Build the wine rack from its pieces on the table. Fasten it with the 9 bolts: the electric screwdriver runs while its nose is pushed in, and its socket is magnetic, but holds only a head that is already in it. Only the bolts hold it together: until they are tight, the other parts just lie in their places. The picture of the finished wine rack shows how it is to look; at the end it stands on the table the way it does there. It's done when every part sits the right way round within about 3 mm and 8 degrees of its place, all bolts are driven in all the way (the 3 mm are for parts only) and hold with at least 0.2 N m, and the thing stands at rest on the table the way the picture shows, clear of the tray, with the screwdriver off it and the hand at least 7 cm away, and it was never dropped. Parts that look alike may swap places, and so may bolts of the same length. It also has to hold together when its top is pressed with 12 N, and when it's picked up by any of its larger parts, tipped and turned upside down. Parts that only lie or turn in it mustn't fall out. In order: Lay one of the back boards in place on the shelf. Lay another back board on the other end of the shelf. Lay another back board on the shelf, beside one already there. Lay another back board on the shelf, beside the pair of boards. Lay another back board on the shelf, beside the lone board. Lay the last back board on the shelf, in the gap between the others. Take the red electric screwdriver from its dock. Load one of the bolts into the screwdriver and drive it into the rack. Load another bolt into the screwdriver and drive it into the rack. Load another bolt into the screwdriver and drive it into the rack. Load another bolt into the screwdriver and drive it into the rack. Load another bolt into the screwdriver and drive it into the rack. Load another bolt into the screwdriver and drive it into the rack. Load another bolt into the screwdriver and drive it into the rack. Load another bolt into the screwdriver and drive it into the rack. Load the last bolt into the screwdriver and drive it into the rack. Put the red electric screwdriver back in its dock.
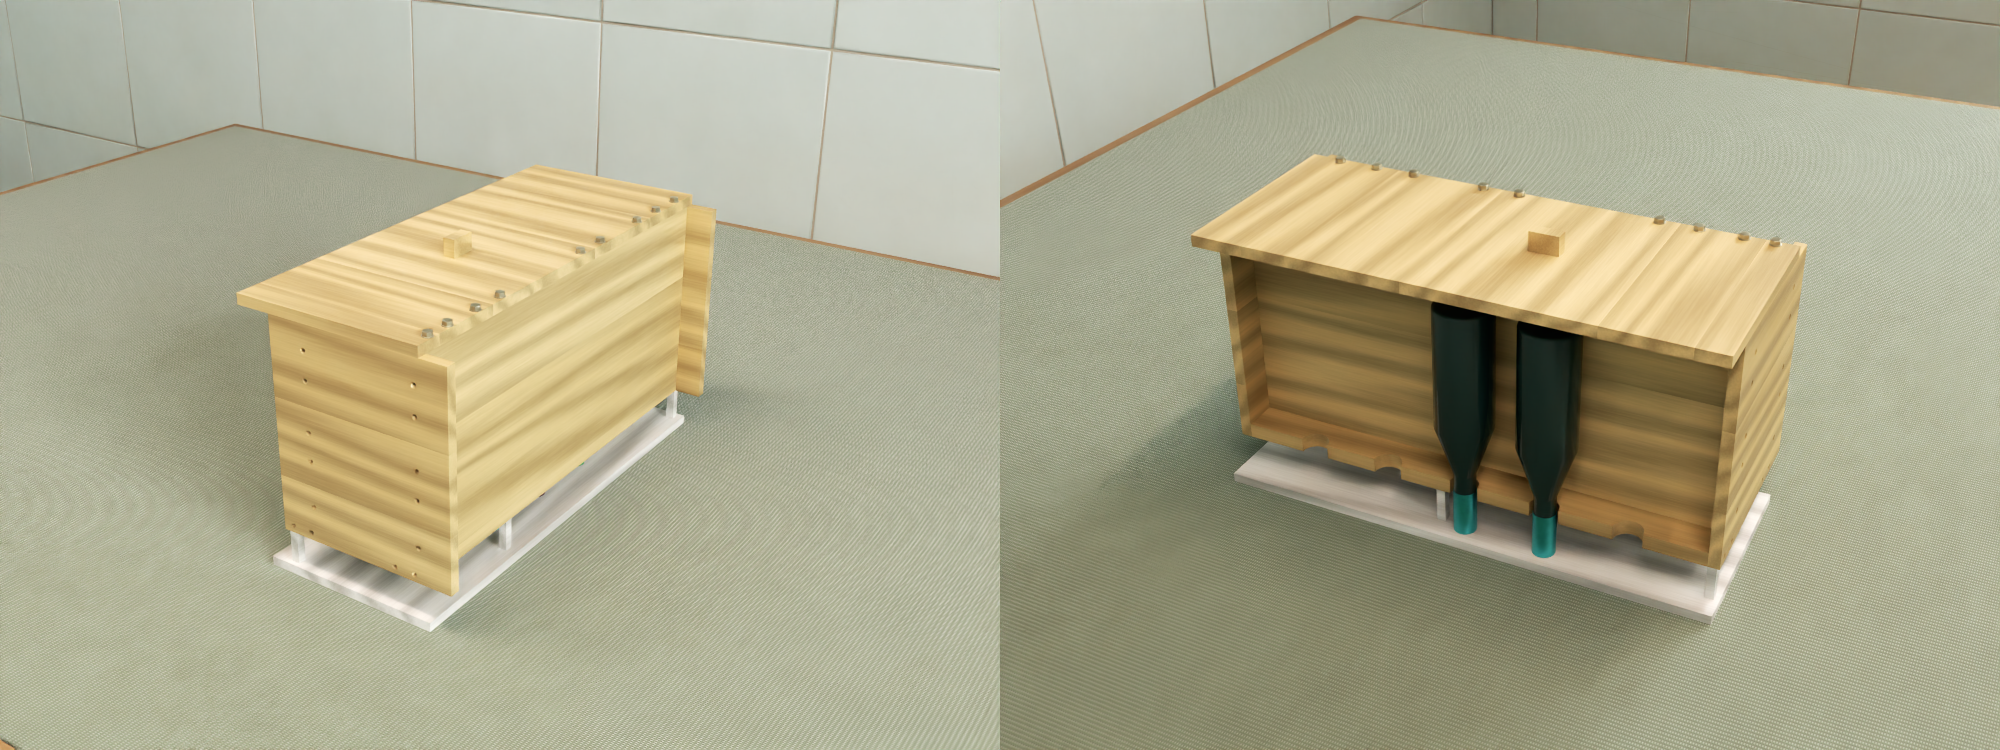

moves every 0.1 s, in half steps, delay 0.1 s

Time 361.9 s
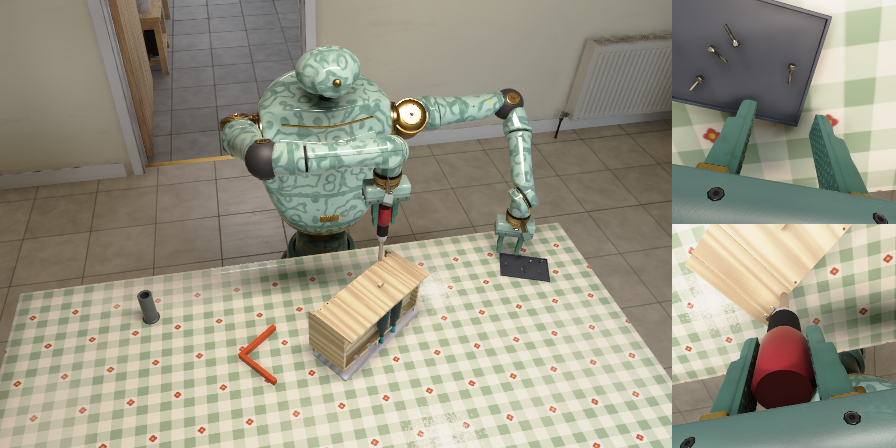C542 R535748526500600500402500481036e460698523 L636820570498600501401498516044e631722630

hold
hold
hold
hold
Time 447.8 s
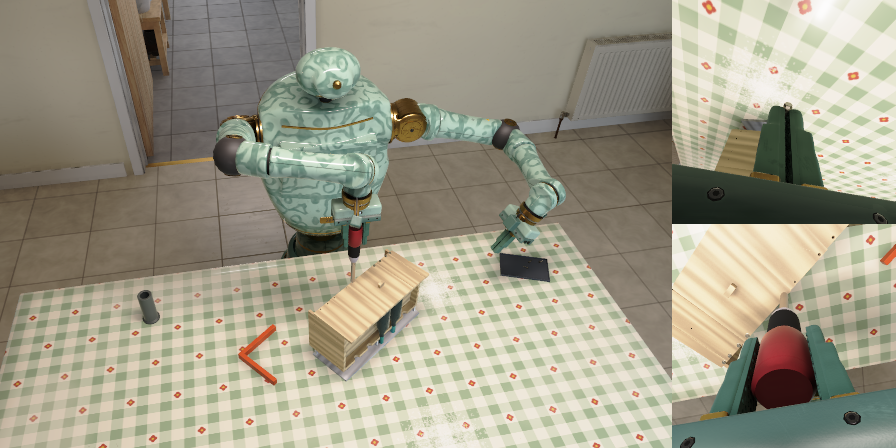C542 R516748506500600499402500481036e443694521 L614791542446584489524502403002e631744619

L428474470451562514500
L427476471450560512500
R500508500 L427478471447556512500
L430478469444554512500e486546478
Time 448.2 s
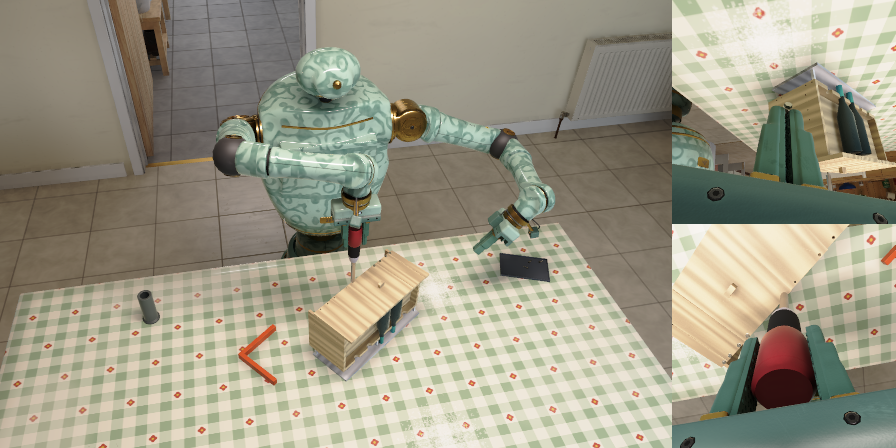C542 R516748506500600499402500481036e443694521 L596785534431571487477461411002e629751615

L433476469441552512500
L430476469440552510500
L430476469437548510500
L433476469437546510500
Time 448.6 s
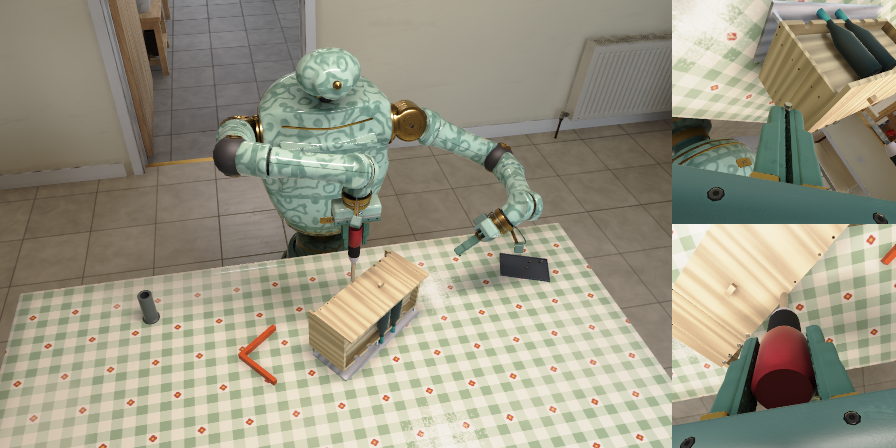C542 R516748506500600499402500481036e443694521 L580779527420559485454426451002e625760609

L433474469434544510500
L430474469431540510500
L428476470431538510500
L431476470430534508500e465546467
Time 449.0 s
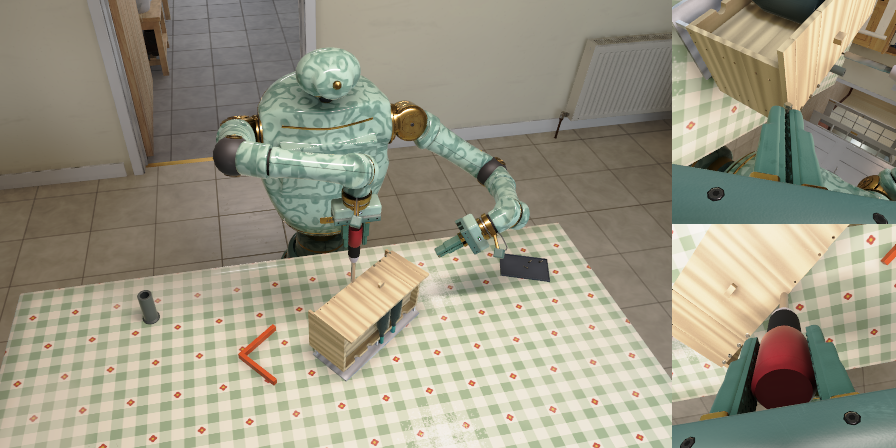C542 R516748506500600499402500481036e443694521 L566774522413546485453412500002e620768602

L434476470427532508500
L435478472427530508500
L435478475426526510500
L435474475424524508500
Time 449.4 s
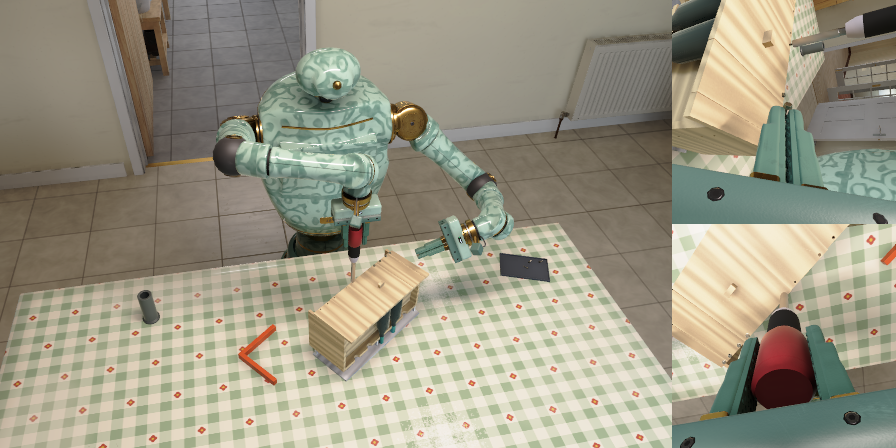C542 R516748506500600499402500481036e443694521 L550767516406529484467429562002e612777595

L435472475423520507500
L434474473423518507500e449536470
L433478476424514508500
L435480478424510508500
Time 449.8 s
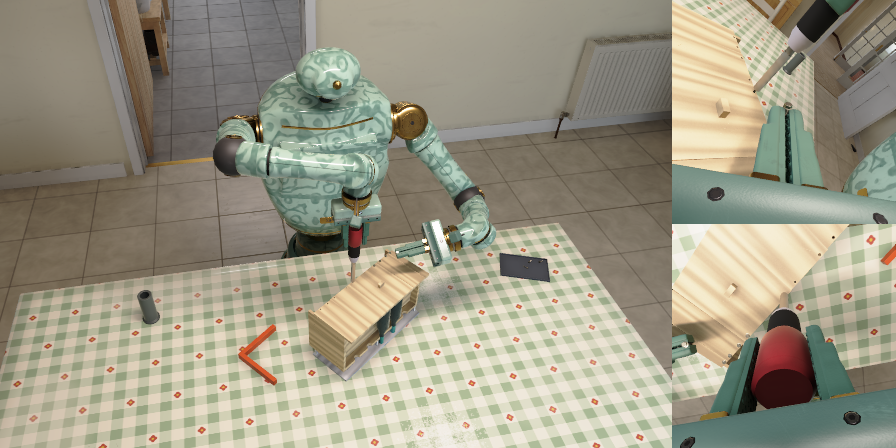C542 R516748506500600499402500481036e443694521 L537762513403516484479467592002e602784588

R500510500 L440482481433508506500
L456486486457504503500
L471492491482502500500
hold
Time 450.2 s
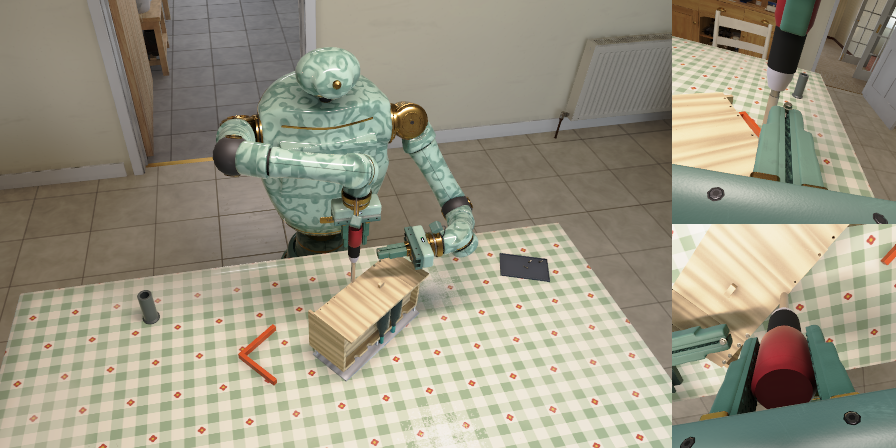C542 R516748506501600499402500481036e443694521 L527759511402508484484499599002e595787584

L497500500499500501500
hold
hold
hold
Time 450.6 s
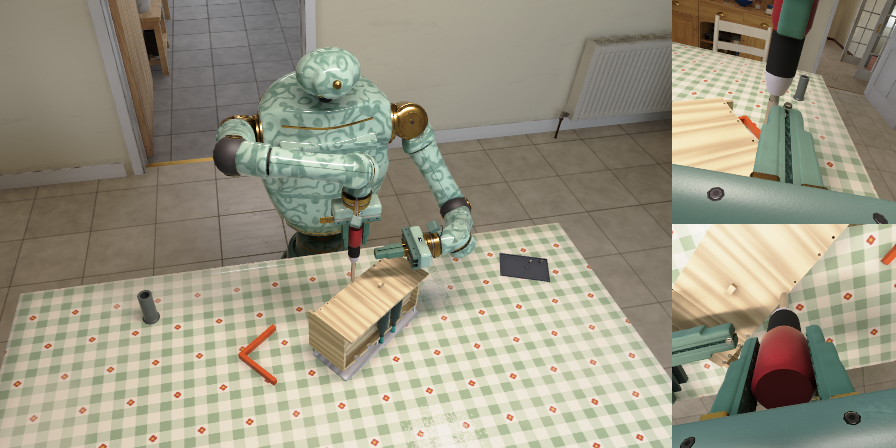C542 R516748506500600499402500481036e443694521 L526759511402507484484500599002e594787584

hold
hold
hold
hold
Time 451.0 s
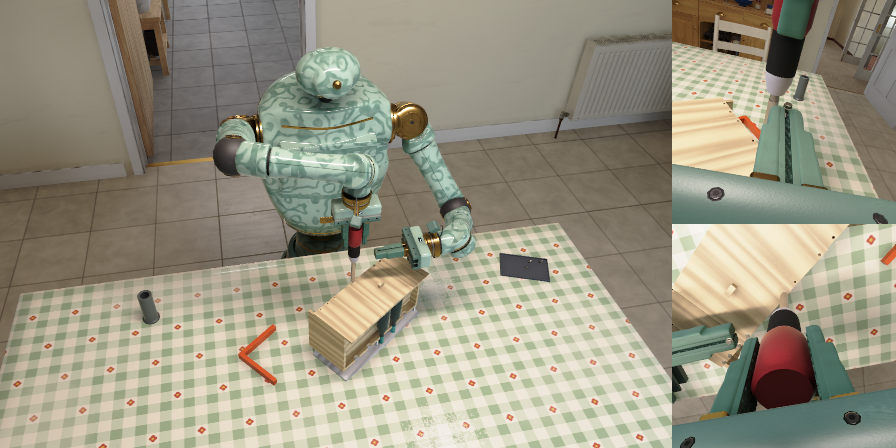C542 R516748506500600499402500481036e443694521 L527759511402507484484500599002e594787584

hold
hold
R500506500
R499498501
